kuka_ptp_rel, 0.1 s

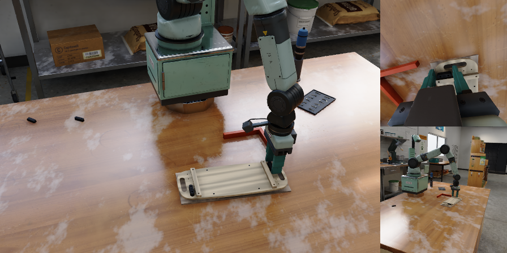R joints -13 58 7 102 -16 21 -50, 449 121 791, -1 0 -100, 99 -14 -1, 43. Camera 1178 -361 1541, -77 24 -59, 30 95 0

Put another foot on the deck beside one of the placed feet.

PTP_REL {A1 0.07, A2 -0.41, A3 0.09, A4 0.18, A5 0.03, A6 0.24, A7 -0.03}
